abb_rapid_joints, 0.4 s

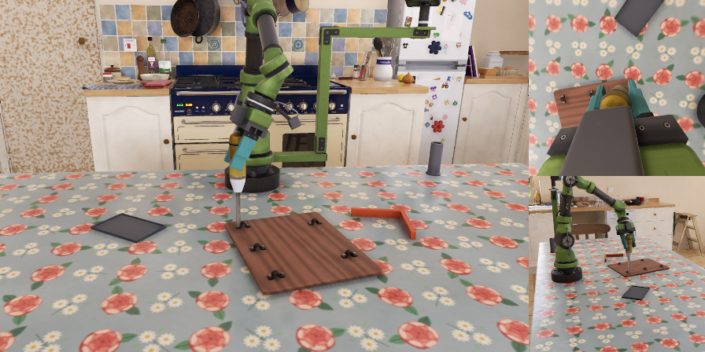R joints -20 4 -15 121 -48 63 84, 345 -62 173, 13 -43 -89, -97 -23 -3, 41. Camera 1259 -83 433, -95 9 -31, 9 100 1
MoveAbsJ [-20.1,4.0,-15.1,121.1,-48.4,62.9,84.1], vmax, fine, tool0;
g_MoveTo 40.9;

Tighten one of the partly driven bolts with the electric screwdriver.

MoveAbsJ [-20.0,4.2,-15.1,121.5,-48.2,62.2,84.7], vmax, fine, tool0;
g_MoveTo 1.4;
